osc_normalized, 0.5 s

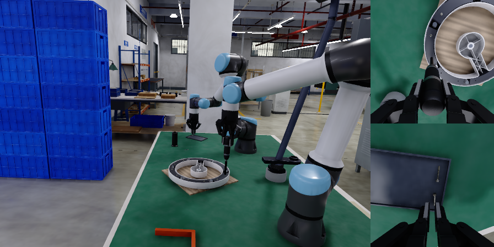R 414 -727 44, -1 0 -100, 88 -48 0, 8. L 270 59 212, 0 -1 -100, 77 -64 1, 29. Camera 462 1150 542, 1 -97 -23, -100 -2 3

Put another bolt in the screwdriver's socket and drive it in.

[0.005, 0.052, -0.043, 0.000, 0.000, 0.000, 0.79, 0.000, 0.000, 0.000, 0.000, 0.000, 0.000, 1.00]
